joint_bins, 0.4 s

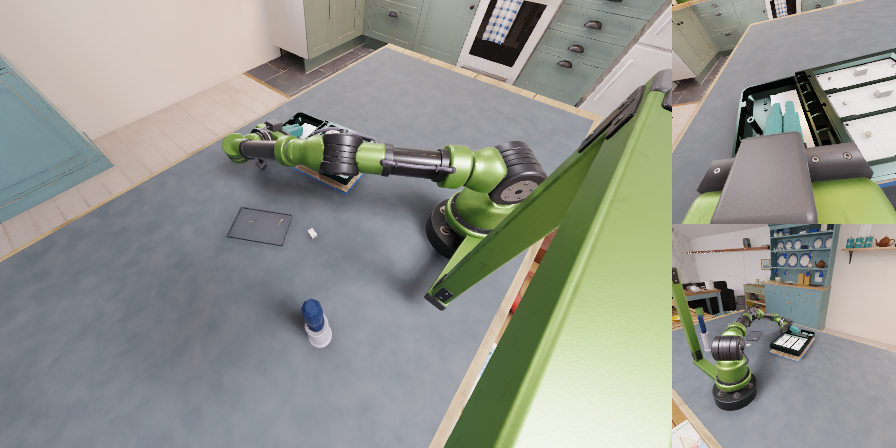R joints -39 84 -45 41 -57 107 78, 553 40 65, 6 -95 -29, -100 -7 0, 6. Camera 27 448 533, 36 -41 -84, -75 -67 0

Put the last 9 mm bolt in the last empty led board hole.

136 72 157 173 164 82 130 0
